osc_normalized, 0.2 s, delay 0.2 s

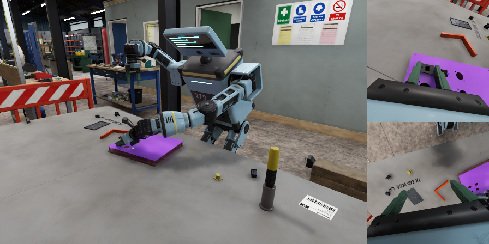R 404 -389 302, 0 0 -100, 0 100 0, 110. L 694 -91 49, 20 -82 -54, -97 -25 2, 32. Base. Camera 1207 896 523, -66 -67 -32, -71 70 0

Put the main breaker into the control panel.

[0.000, 0.000, 0.000, 0.000, 0.000, 0.000, -1.00, 0.000, 0.000, -0.016, 0.000, 0.000, 0.000, 1.00, 0.000, 0.000, 0.000]
